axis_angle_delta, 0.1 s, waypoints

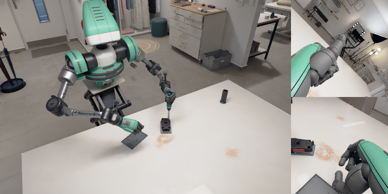R 555 -80 880, -12 47 -87, 86 49 15, 3, tips 17 34 106, 18 61 108, 6 44 74, -10 40 66, -22 39 60. L 556 125 995, 34 -94 -1, -94 -34 -4, 0, tips 66 -95 80, 22 -39 69, 5 -37 70, -11 -33 67, -28 -40 72. Base. Camera 1316 -553 1738, -67 47 -58, 60 80 -4

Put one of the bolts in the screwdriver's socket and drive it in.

right position: 0.1 0.0 0.0; rotation: 0.06 0.01 -1.00 0.5; gripper: 0.3; thumb: 0.0 0.0 0.0; index: 0.0 -0.1 0.0; middle: 0.0 0.0 0.0; ring: 0.0 0.0 0.0; little: 0.0 0.0 0.0
left position: 0.0 0.1 -0.5; rotation: -0.98 0.03 -0.21 0.6; thumb: -0.1 -0.2 0.0; index: 0.0 -0.2 -0.3; middle: 0.0 -0.2 -0.4; ring: 0.0 -0.2 -0.3; little: 0.0 0.0 -0.1
base: 0.0 0.0 0.0
